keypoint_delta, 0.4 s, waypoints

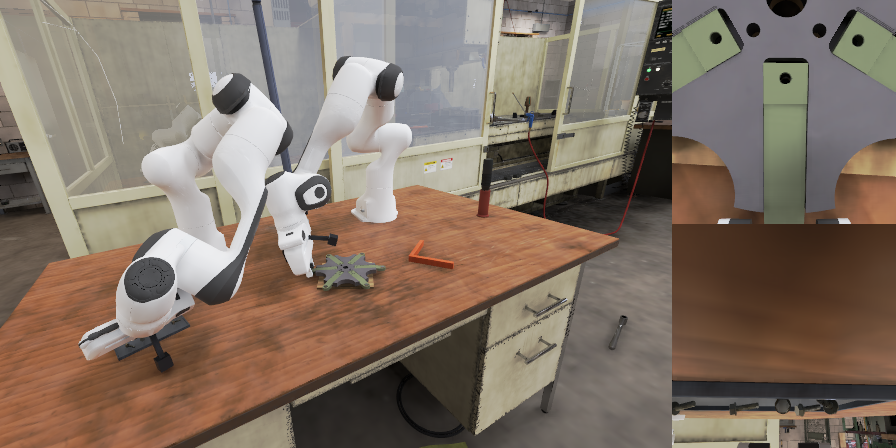R -452 435 566, -53 71 47, -66 0 -75, 13. L -105 443 824, 25 97 0, -1 0 -100, 30. Camera 473, -2 35 94, 100 6 0

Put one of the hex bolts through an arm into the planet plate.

R490509510 L500500500500499500500499500
